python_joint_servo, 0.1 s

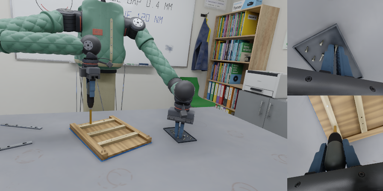R joints 67 43 -81 118 -109 91 -31, 644 -112 171, 0 0 -100, 97 26 0, 31. L joints 34 28 -35 87 40 -103 169, 816 261 15, -3 2 -100, -64 -77 1, 7. Torso joints 756. Camera 1452 -152 362, -91 33 -23, 33 94 7
right.servo_j([1.166, 0.745, -1.418, 2.058, -1.895, 1.593, -0.547])
right.gripper.move(0.031)
left.servo_j([0.599, 0.487, -0.609, 1.512, 0.700, -1.796, 2.954])
left.gripper.move(0.007)
torso.move(0.756)

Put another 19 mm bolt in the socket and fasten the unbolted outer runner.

right.servo_j([1.160, 0.745, -1.421, 2.055, -1.901, 1.585, -0.549])
right.gripper.move(0.000)
left.servo_j([0.600, 0.486, -0.609, 1.508, 0.700, -1.795, 2.952])
left.gripper.move(0.009)
